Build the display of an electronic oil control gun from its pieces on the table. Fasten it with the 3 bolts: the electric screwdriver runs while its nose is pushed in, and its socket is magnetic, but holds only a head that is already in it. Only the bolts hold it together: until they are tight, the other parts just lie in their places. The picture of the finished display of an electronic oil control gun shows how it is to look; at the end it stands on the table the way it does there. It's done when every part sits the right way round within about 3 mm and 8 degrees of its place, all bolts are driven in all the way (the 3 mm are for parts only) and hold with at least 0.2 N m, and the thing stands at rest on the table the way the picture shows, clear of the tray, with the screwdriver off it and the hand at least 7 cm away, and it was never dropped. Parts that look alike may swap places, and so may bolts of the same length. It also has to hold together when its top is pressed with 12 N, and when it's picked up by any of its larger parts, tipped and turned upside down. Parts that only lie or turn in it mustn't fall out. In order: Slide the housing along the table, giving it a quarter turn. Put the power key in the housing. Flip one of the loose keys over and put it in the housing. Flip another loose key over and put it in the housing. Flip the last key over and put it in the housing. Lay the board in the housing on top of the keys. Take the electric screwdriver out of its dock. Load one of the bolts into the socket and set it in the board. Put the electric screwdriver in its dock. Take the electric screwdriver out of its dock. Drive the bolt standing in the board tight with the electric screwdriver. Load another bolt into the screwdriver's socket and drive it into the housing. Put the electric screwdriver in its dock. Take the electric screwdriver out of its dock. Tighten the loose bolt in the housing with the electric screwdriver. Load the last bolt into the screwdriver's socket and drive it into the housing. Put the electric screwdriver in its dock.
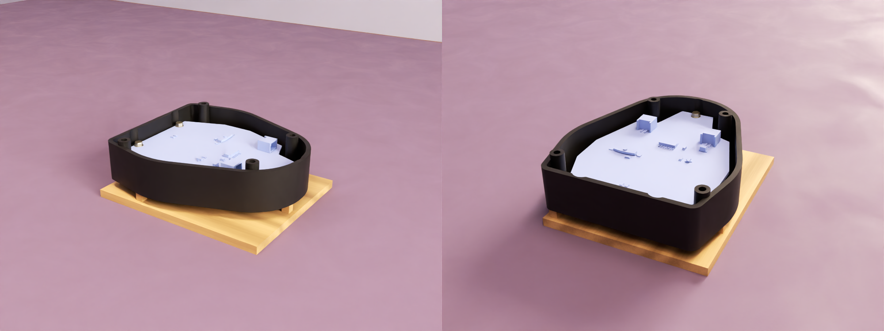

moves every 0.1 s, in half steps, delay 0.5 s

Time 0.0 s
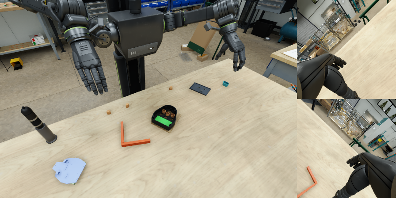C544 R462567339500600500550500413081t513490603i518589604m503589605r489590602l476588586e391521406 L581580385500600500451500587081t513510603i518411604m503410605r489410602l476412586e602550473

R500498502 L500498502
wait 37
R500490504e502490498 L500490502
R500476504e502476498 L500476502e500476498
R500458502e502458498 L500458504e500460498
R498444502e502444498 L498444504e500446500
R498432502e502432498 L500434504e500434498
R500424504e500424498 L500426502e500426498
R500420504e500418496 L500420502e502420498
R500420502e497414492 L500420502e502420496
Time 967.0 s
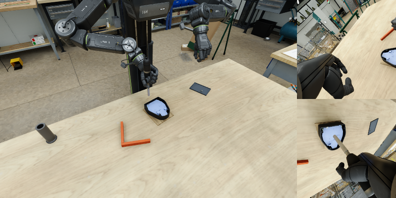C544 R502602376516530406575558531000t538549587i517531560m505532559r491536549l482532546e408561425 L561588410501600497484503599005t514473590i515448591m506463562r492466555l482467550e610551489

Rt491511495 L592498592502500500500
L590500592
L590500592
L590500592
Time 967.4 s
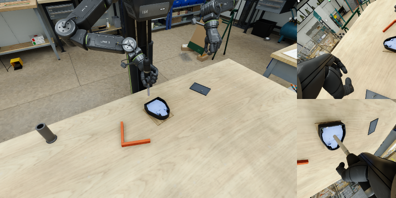C544 R502602376516530406575559531000t537550587i517531560m505532559r491536549l482532546e408561425 L578588426500600498484502599005t514473590i515448591m506463562r492466555l482467550e621544511

L588498592
Rt492512495 L583498584
Rt492511496 L573500573
L555500554
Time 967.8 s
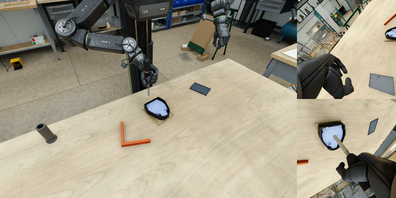C544 R502602376516530406575559531000t537550586i517531560m505532559r491536549l482532546e408561425 L594588442500600498484502599005t514473590i515448591m506463562r492466555l482467550e623538534

L530500530
Rt491511495
hold
hold
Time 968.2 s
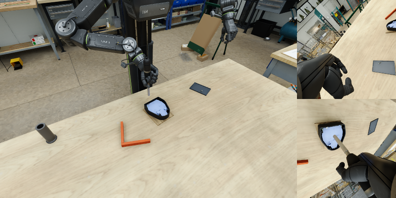C544 R502602376516530406575559531000t538550587i517531560m505532559r491536549l482532546e408561425 L609588457500600499484501599005t514473590i515448591m506463562r492466555l482467550e619531554

L498498502
Ri500505482
Rt491513494
Rt491511495
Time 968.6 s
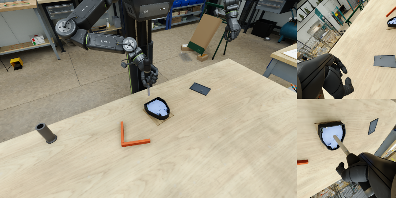C544 R502602376516530406575559531000t538550587i517531560m505532559r491536549l482532546e408561425 L613588461500600499484501599005t514473590i515448591m506463562r492466555l482467550e618529558

R498498502
Rt491511496
hold
Rt491512495
Rt491511495
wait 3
R498498502t491513494
R476494494502506500500t491511496
R449492485502514500500
R419488475500524502500
R400486467500530502500
R388484465500532502500
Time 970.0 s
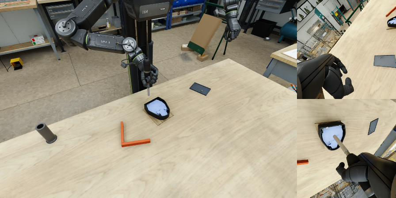C544 R502602376516530406575559531000t538550587i517531560m505532559r491536549l482532546e408561425 L613588461500600499484501599005t514473590i515448591m506463562r492466555l482467550e618529557

R384482464500534502500
R384482464500534502500
R386482465500534500500t491512495
R386484465500534500500t491513493l502499499
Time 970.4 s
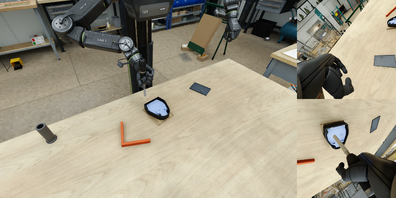C544 R492601372506531405577559524000t538549587i517531560m505532559r491536549l482532546e402555427 L613588461500600499484501599005t514473590i515448591m506463562r492466555l482467550e618529558

R386484463500534502500t491512495
R386484463502534502500
R386482463502534502500t491511495
R386482463500534502500
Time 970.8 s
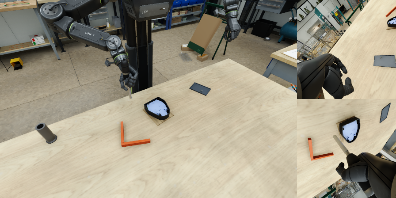C544 R474599366489531405580559510000t538549587i517531560m505532559r491536549l482532546e396545430 L613588461500600499484501599005t514473590i515448591m506463562r492466555l482467550e618529557

R386484463500534502500
R384486464500536502500t491513494
R384484464500536502500t491511495
R384484464500534502500
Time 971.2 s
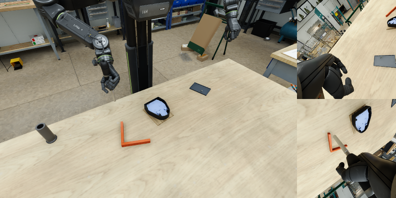C544 R450596359468531410580560492000t538549587i517531560m505532559r491536549l482532546e391528433 L613588461500600499484501599005t514473590i515448591m506463562r492466555l482467550e618529557

R384484462500534500500
R384490462502534500500
R384496462502534500500t491511496
R386502463500534502500t491512495
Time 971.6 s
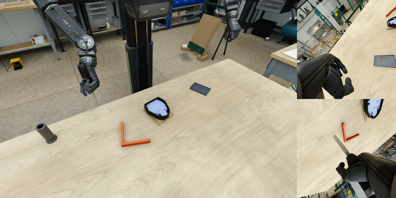C544 R429594352449530419576560475000t537550587i517531560m505532559r491536549l482532546e391521434 L613588461500600499484501599005t514473590i515448591m506463562r492466555l482467550e618529557

R386504463500534502500t491511496l502500500
R386506463500534502500
R388504463500534500500
R402508470500530500500
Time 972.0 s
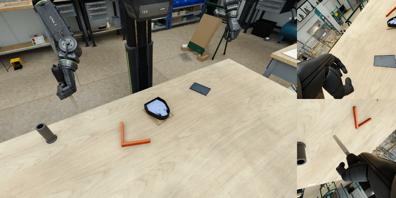C544 R407592345434530431569561460000t537550586i517531560m505532559r491536549l482532546e391519434 L613588461500600499484501599005t514473590i515448591m506463562r492466555l482467550e618529557

R419512475500524500500
R449520485500514502500
R476528494
R494522500500502500500
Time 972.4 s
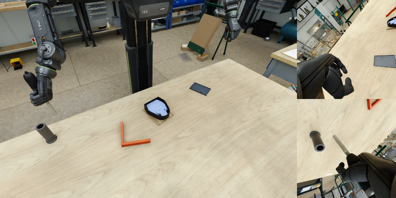C544 R386593338421529447558561447000t538549587i517531560m505532559r491536549l482532546e391526433 L613588461500600499484501599005t514473590i515448591m506463562r492466555l482467550e618529557

hold
hold
R502498504
hold
